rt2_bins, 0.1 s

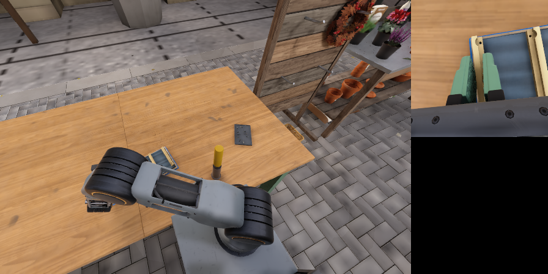R 456 436 44, 75 15 -65, 20 -98 0, 12. Base. Camera 9 138 773, 56 -23 -79, -38 -92 0

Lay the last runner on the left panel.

0 128 128 127 128 128 128 231 128 128 128
